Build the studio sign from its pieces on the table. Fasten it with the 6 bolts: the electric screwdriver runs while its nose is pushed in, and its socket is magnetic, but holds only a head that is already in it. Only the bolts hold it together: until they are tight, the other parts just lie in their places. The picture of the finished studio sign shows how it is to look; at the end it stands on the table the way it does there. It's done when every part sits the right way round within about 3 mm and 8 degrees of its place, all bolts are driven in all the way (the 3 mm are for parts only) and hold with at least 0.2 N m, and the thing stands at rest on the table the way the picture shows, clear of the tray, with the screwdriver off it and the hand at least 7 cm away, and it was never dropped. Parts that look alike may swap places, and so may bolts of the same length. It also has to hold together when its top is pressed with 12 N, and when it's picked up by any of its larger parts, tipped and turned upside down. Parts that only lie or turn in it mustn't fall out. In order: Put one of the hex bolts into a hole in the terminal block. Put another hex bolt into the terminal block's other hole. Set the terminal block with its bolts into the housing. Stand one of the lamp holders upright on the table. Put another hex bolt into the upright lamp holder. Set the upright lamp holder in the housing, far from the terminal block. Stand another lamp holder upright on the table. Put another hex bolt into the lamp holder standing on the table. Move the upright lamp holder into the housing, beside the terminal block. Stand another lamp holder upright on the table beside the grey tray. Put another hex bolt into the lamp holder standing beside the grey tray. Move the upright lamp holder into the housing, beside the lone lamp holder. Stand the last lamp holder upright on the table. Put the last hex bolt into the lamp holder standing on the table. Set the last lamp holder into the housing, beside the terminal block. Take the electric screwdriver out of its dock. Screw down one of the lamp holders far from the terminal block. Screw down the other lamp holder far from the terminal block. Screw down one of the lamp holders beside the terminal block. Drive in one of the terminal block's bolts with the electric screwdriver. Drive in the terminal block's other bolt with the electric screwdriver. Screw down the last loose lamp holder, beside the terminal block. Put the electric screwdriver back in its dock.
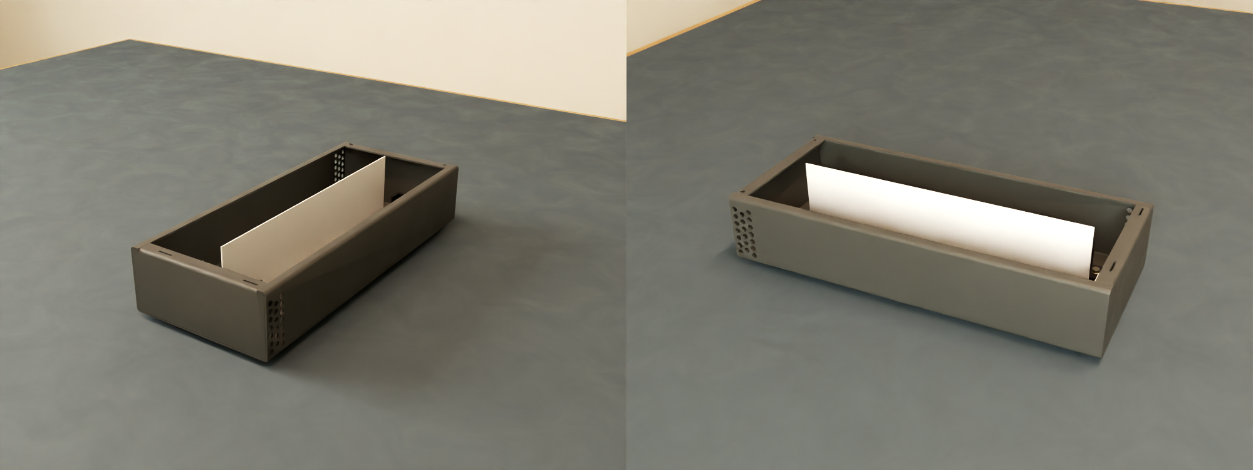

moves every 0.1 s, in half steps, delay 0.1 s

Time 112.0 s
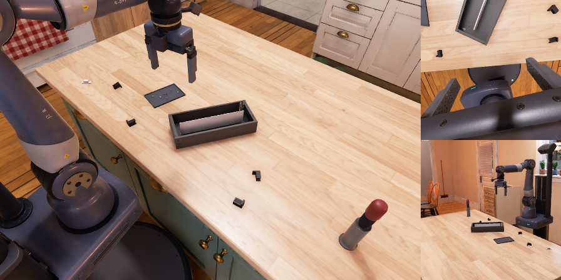C547 R475606410501600500586499449110e418538350

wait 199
B501505500
B503516500
B506530500
B508543500
R497500503 B509552500
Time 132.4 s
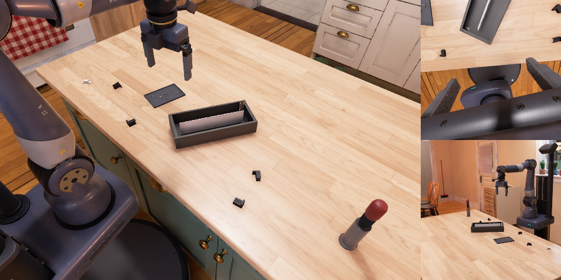C547 R471606414500600500586500449110e413538354

B510557499
B511559499
B511556500
B509550500
B507540500
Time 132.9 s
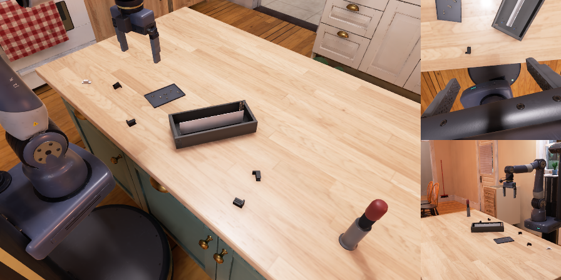C547 R447606435501600500586499449110e390538374

B505527500
B503512500
hold
hold
hold
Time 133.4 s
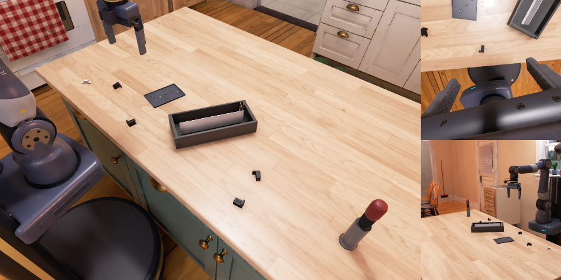C547 R438606443501600500586499449110e380538382

hold
hold
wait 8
R497498503502496501460
R489496510504490500500
R478494525510480498500
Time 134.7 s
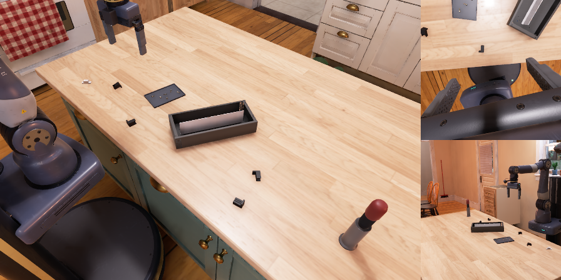C547 R438606443500600500586500450110e380538382

R465492539516466498500
R451492553522452499500
R438494567524442500500
R429498574526438500500
R422506573526438500500
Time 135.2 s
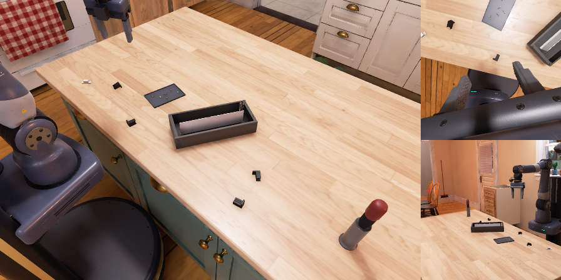C547 R426604456499599516599504484070e378538379

R419510572526438500500
R420516570523440501500
R420522570521442502500
R420526568518446504500
R423532567518448504500
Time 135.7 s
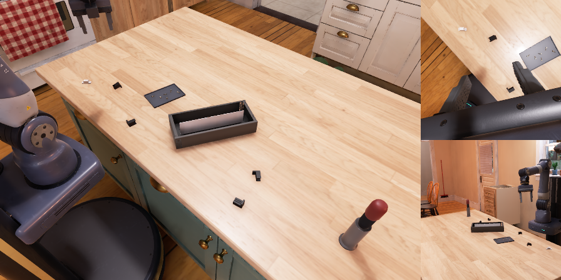C547 R405607475484593532591501541070e380538381

R426538564518452504500
R431544559515456505500
R433552558513458506500
R436560557511462505500
R439566554509466504500
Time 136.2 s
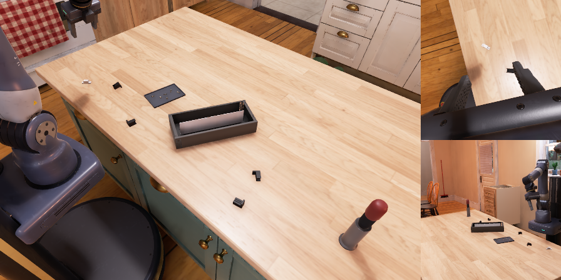C547 R385618493466588534565496576070e384539396

R442574549507468503500
R448578545505474504500
R455582539503478503500
R461586529500480504500
R466590522498482504500
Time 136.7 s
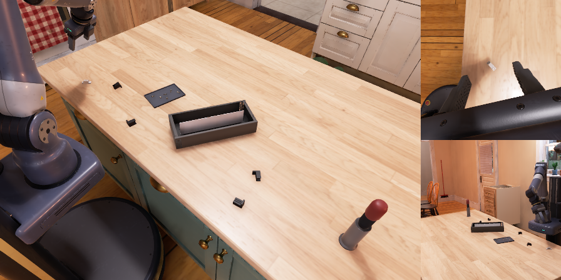C547 R369639506455585527541493591070e385545418

R470594520497486503500
R473592517495488502500
R480580511495492502500
R485562504495494502500
R492544499
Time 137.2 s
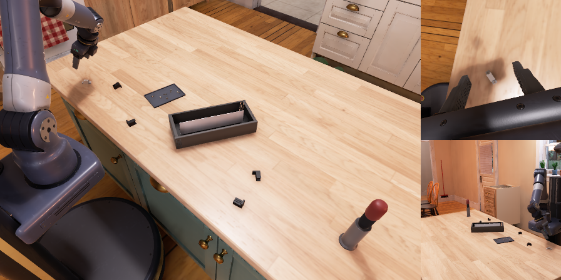C547 R361663511450585517529498596070e385557438

R497528497498498499500
R500510496
hold
hold
R501498498
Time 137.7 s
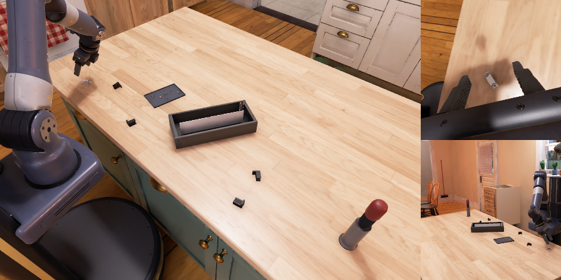C547 R360670511450585514527500596070e385561442

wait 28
R501498498500500500540
R506496496
R518492495501502498500
R535488489501504494500
R551488483498504488500
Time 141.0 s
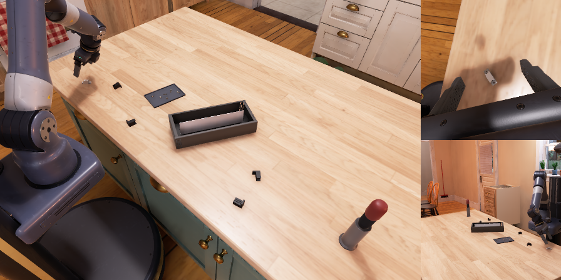C547 R362669511451586515528499596097e385560441

R568488479497506486500
R585488476497508486500
R596488474496510483500
R601492474495510481500
R602498477493510482500
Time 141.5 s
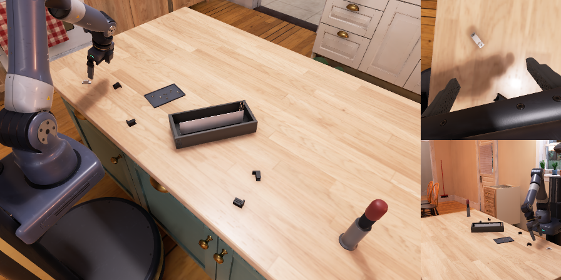C547 R384666505465592516535497594110e391556435

R601502479493510482500
R602506477493510482500
R603506475493510482500
R599508473493510482500
R599512469491510481500
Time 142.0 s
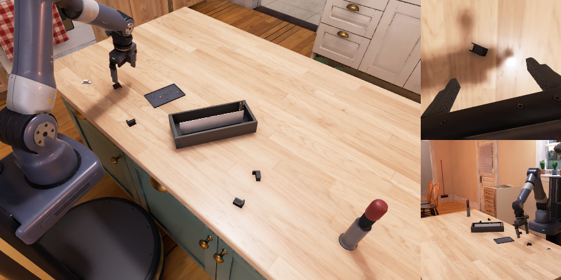C547 R412667499482598512543497590110e399555432

R595518467490508483500
R597522468489508484500
R586526472489508484500
R569528476490508487500
R549524482493506491500
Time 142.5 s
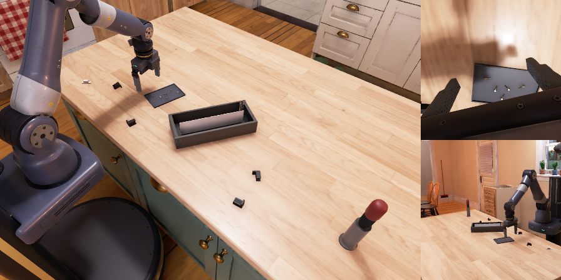C547 R436673491497600504550498587110e407558433

R534518487494502493500
R519510491
R509504495498500499500
hold
hold
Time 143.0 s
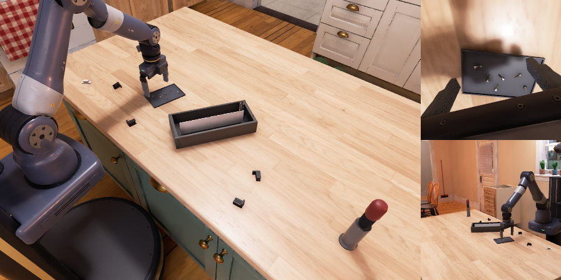C547 R443677489500600500551500586110e411561434

hold
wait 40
R501498498499500497460
R505498498496498494460
R512498498492496488460
R523498497485494478460
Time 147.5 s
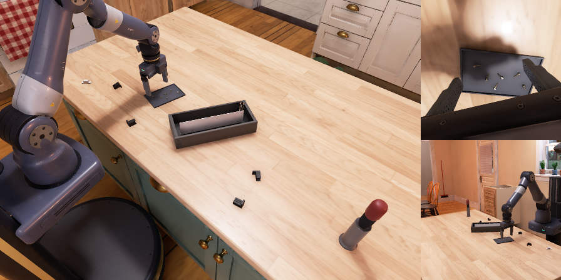C547 R444677489504600498550500586095e411562435

R533498495479490467460
R541496496475488457460
R549494497474486449461
R554496502476486444500
R552498505479484443500
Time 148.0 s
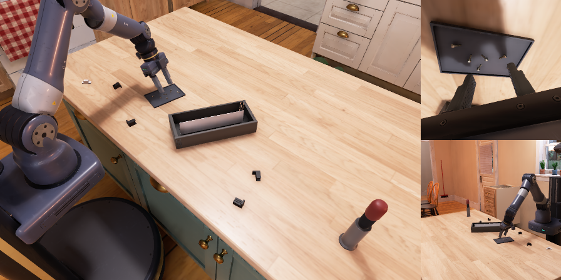C547 R455676489540589480542501591050e407565441

R544500510482484451500
R536500511487486459500
R525502507491490470500
R514502502495494482500
R506500501498498490500
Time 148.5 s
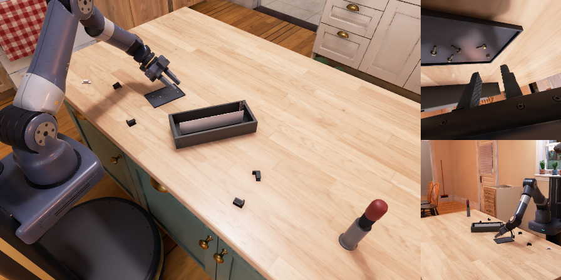C547 R464676492572565477531499595034e404574451

hold
hold
hold
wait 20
R501500498500500500479
R501504498
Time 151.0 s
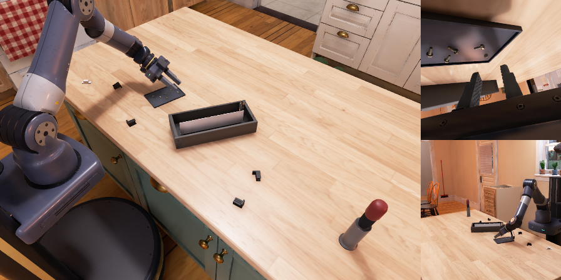C547 R465676492574563477530499595034e404576452

R499510497501502503500
R499510497
R501510498
R503508499
R501508498
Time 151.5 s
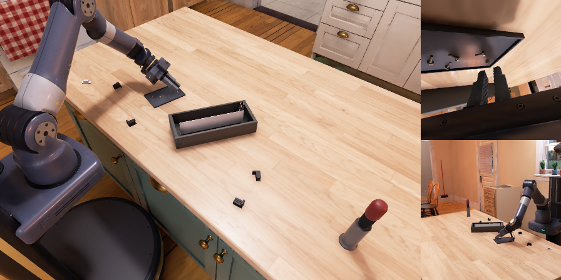C547 R465679492573564477531499595013e404577453

R501508498
R501510498
R501508498
R501506498
R501504498
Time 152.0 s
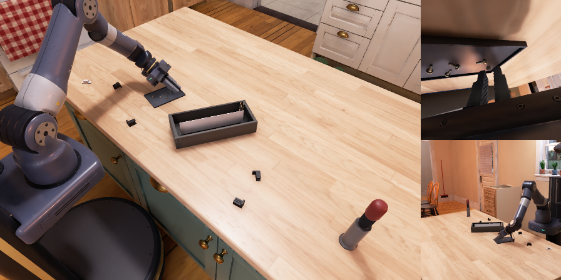C547 R465682492573564477531499595013e405579454

R502504496
R501506498
R501506498
R499498497
hold
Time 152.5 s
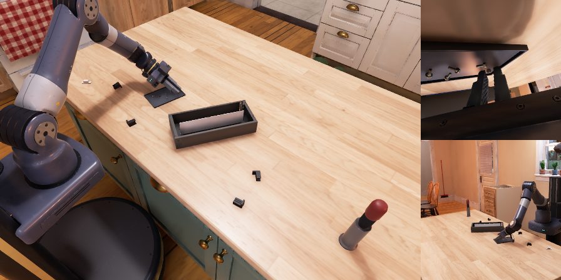C547 R465683492573564477531499595012e405580454

hold
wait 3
R501498498500500500494
hold
hold
hold
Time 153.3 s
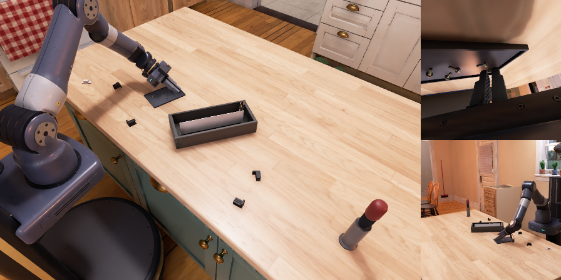C547 R465683492573564477531499595007e405580454

hold
R499500497500500500497
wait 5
R500498500
R500494500
R493486501501500503500
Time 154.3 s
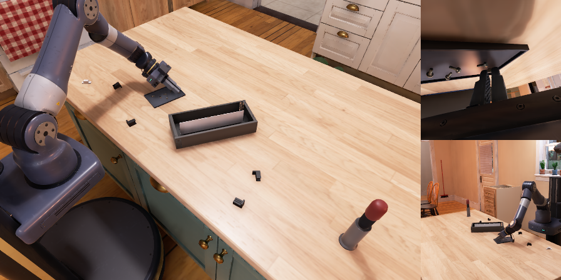C547 R465683492573564476531499595006e405580454

R480474502502500510500
R460466507502500516500
R437464510503500523500
R420470513504498530500
R407478514506496537500
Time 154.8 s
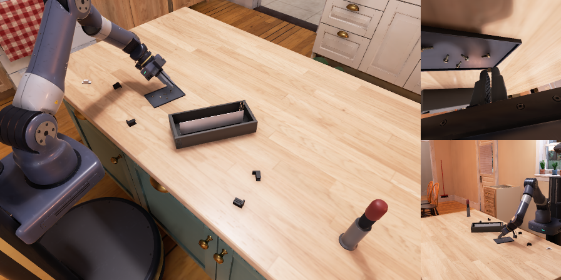C547 R457676494565572478531501595006e401573450

R397484516505494544500
R392484516504492545500
R392486516505490544500
R388490517506490546500
R384496517507490549500
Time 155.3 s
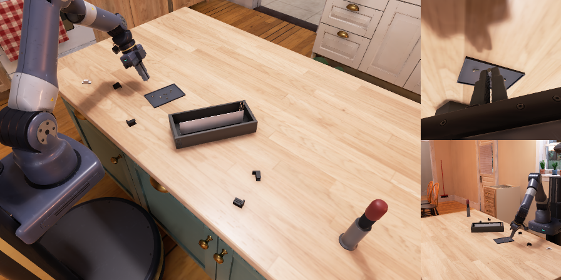C547 R429672498535592484523508597006e394563444

R384500517508488547500
R386502516508488547500
R387502519508488547500
R389502519510488548500
R387506519510488548500
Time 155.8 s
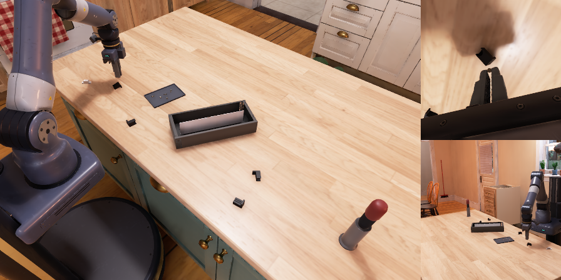C547 R398672503495600492508509599006e390561442

R392512516511488546500
R406516516510490542500
R425516513507494534500
R443516510505496524500
R463516506504498517500
